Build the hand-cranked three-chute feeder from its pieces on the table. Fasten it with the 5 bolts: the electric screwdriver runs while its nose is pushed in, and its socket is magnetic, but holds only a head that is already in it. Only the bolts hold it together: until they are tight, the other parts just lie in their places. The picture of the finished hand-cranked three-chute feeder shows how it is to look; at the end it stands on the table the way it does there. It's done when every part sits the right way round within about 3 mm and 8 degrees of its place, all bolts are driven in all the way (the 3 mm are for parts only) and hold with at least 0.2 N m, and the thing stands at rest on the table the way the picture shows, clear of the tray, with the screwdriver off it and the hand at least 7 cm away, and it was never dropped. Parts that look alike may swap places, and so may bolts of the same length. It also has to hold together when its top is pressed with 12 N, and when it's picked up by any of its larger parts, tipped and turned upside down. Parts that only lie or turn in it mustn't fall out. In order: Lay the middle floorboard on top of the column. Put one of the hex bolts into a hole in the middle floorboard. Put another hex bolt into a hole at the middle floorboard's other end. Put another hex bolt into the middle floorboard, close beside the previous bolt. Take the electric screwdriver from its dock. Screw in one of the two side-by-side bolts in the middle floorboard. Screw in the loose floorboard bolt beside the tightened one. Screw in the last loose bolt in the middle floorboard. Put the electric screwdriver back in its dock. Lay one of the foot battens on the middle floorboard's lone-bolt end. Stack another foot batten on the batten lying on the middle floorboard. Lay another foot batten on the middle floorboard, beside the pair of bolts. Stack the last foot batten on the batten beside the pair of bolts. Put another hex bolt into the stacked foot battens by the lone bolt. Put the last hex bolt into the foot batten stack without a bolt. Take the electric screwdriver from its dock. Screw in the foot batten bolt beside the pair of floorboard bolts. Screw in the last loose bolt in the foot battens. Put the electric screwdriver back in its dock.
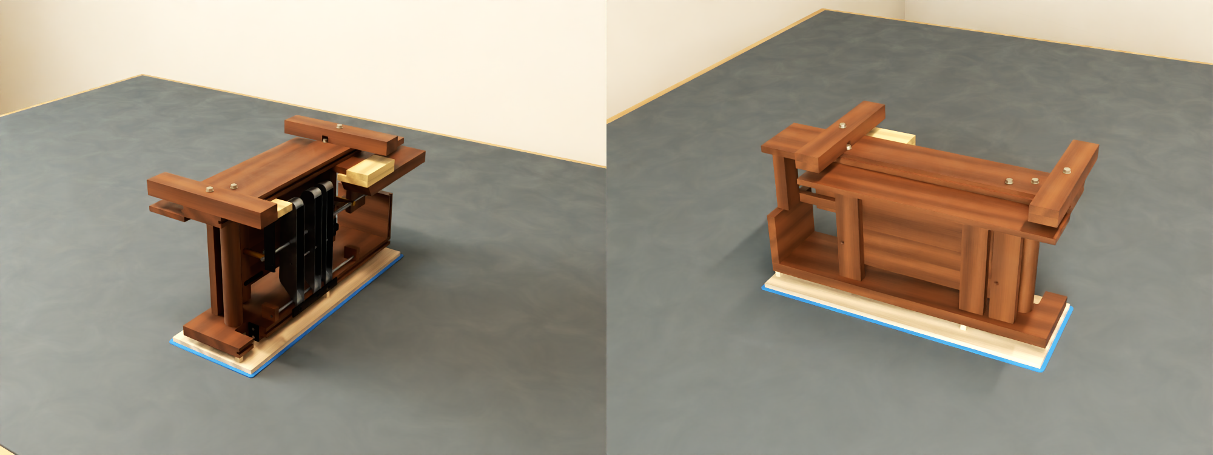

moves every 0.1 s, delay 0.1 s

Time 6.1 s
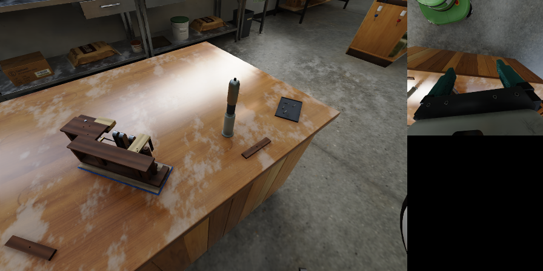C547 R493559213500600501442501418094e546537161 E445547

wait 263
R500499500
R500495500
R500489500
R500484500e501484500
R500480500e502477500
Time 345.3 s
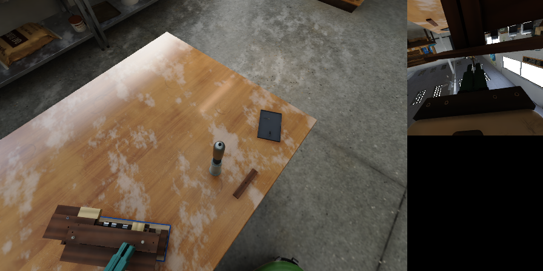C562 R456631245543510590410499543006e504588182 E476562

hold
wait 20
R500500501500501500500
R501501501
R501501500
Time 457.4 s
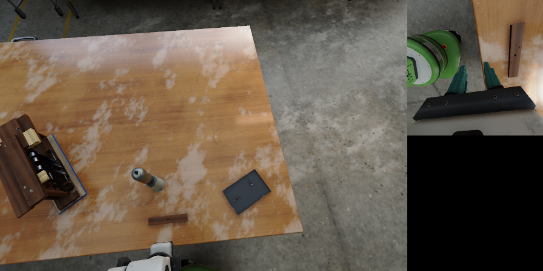C568 R474669220500600500490500600039e475574145 E520568

R489503543
R489503544
R490502535
R494501523
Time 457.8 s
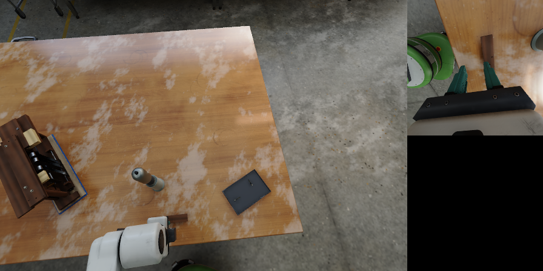C568 R470670234500600500490500600039e470580160 E520568

R497499511
R499499504
hold
hold
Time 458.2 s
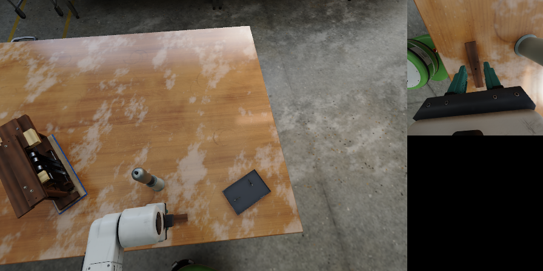C568 R467670243500600500490500600039e468581166 E520568

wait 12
R500501500
R500503499
R500507500500499499500
R500511500
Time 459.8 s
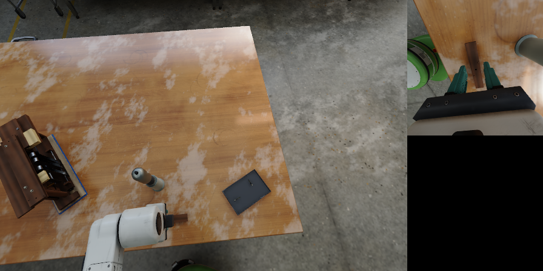C568 R467671243500600500490500600039e469582166 E520568

R500512501
R500509500
R500505500
R500502500
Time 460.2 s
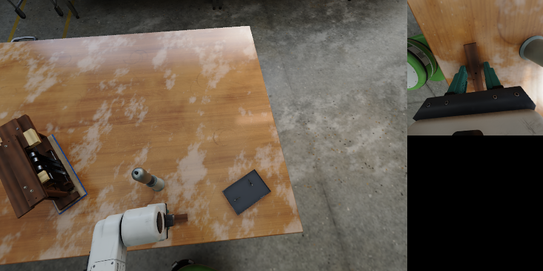C568 R467675243501600500489500599039e470584167 E520568

hold
R500500500500500500461
hold
hold
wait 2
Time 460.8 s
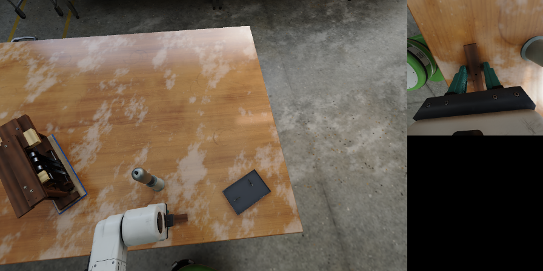C568 R467676243501600500489500599035e470584167 E520568

hold
hold
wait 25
R500498500
R500491500e500499496
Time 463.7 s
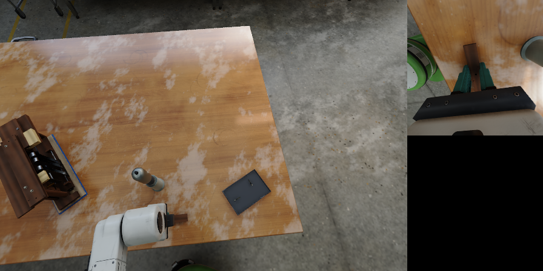C568 R467676243501600500489500599023e470584167 E520568

R499482500
R498473499
R499466499
R500459500
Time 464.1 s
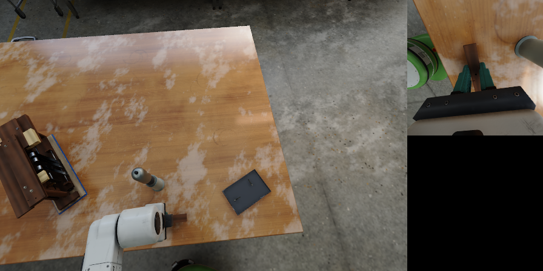C568 R467671243501600501489500599023e468581165 E520568

R500455501
R500452501e490482494
R500449500
R501448500
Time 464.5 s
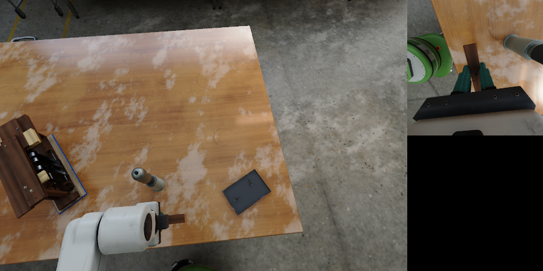C568 R467650243501600501489499599023e464574162 E520568

R502449501
R502449501
R501450501500500499500
R500454501
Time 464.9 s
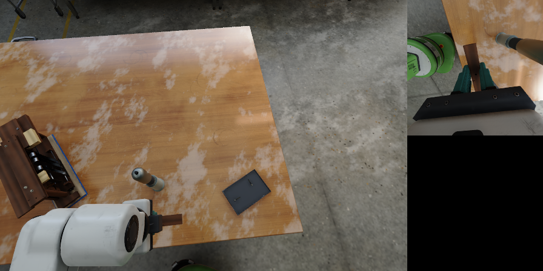C568 R467628243501600501489500599023e459565161 E520568

R499459500
R499470500
R500482500
R501492500
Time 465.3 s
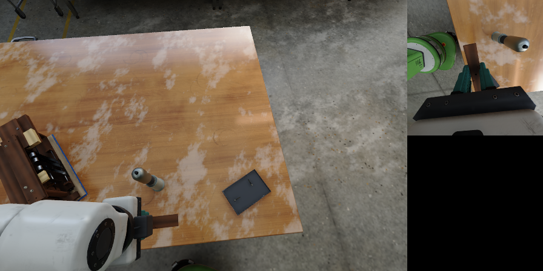C568 R467612244501600501489499599023e455557162 E520568

hold
hold
hold
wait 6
B499502500
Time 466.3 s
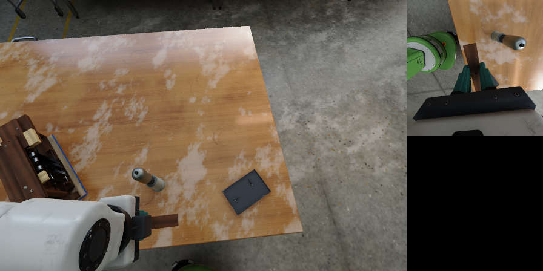C568 R467609244502600501489500599023e455556162 E520568

B497507500
B495511500
B493515501
R500499500 B491520501
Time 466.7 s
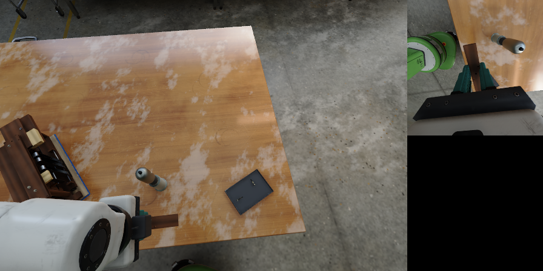C568 R467609244502600501489500599023e455556162 E520568

B489524500
B488528501
B487531501
B485533501
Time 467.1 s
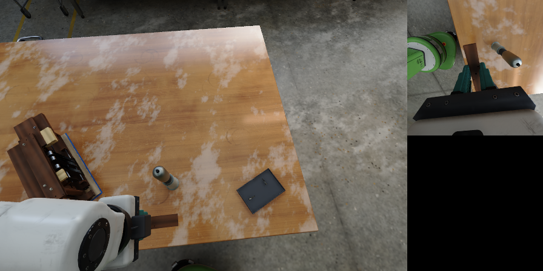C568 R467609244502600501489500599023e454556162 E520568

B484535501
B483538501
B482539501
B482539501
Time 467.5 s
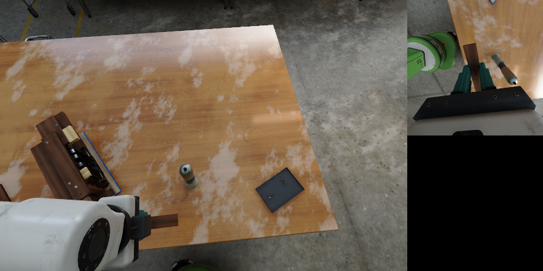C568 R467609244502600501489500599023e452556162 E520568

B482539501
B483539501
B483538501
B484536501
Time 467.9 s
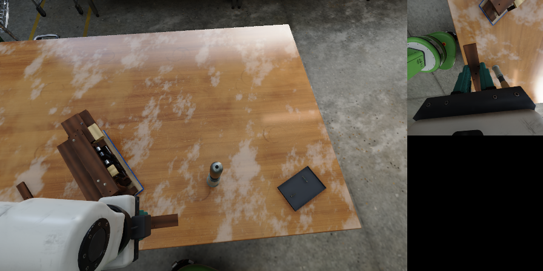C568 R467609244502600501489500599023e455556162 E520568

B485534501
B486531501
B488528501
B489525501
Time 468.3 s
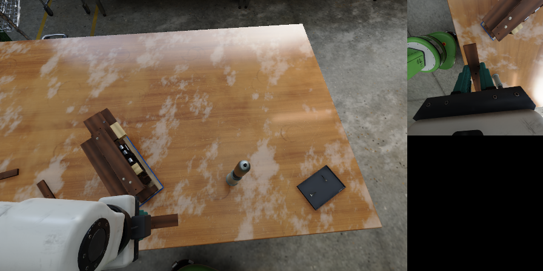C568 R467609244502600501489500599023e455556162 E520568

B490521500
B493516500
B495511501
B497507500
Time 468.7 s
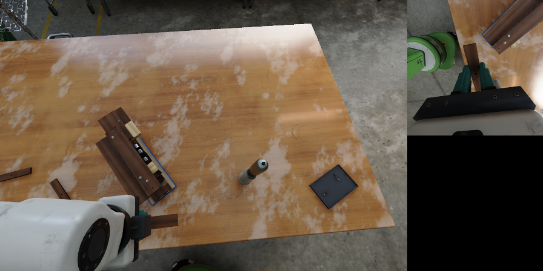C568 R467609244502600501489500599023e455556162 E520568

hold
hold
hold
hold
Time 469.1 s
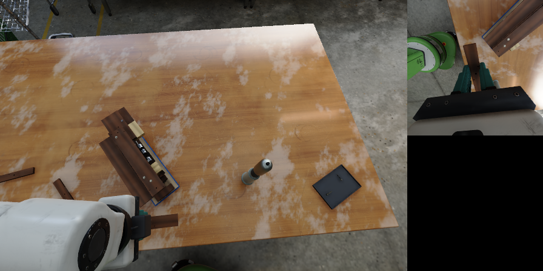C568 R467609244502600501489500599023e454556162 E520568

hold
hold
hold
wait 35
R499500503500496500500
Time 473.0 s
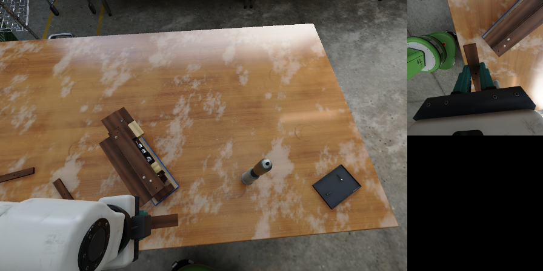C568 R467609244502600501489500599023e455556162 E520568

R497501507500490500500
R494503513500480500500
R491505518500470500500
R489506522500464500500
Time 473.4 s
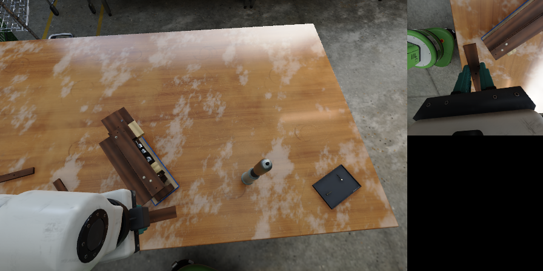C568 R466610247502600501474500597023e454558165 E520568

R489506524500461501500
R489506525500460501500
R488506525500459500500e500511523
R487507524500459500500e495499522
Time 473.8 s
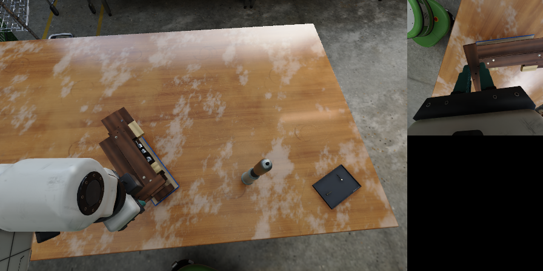C568 R461612257501600501427500568023e455565174 E520568

R486507525500459501500
R487507525501460501500e500505523
R488506524501460500500
R488506523500459500500
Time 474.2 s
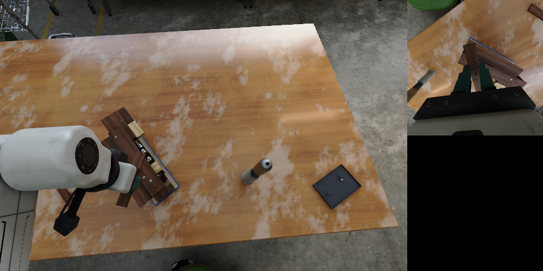C568 R455616267501600502401500514023e454566184 E520568

R488507523500459500500
R488507524500459501500
R487507525500459501500e504506525
R488507525501460501500
